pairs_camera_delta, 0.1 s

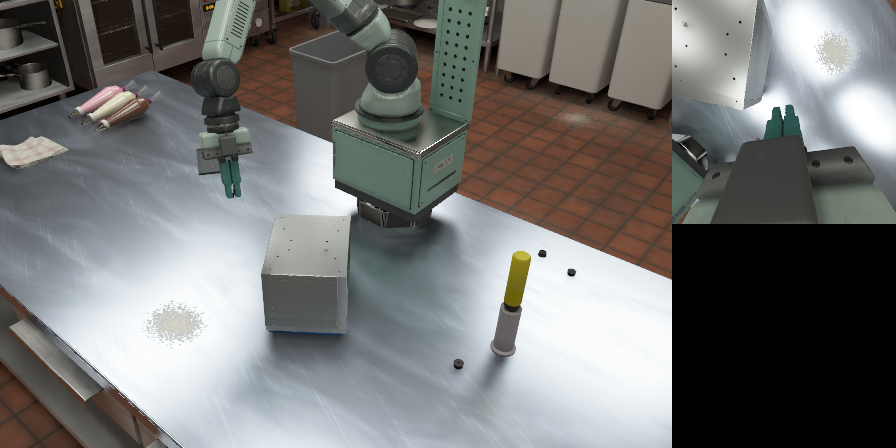R -209 -67 1291, 11 96 26, -95 18 -27, 6. Camera 892, 0 -82 -57

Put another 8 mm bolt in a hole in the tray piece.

position x=+42 y=+16 z=-25 rotation rx=-1.5 ry=-11.0 rz=-8.7 grip=-6
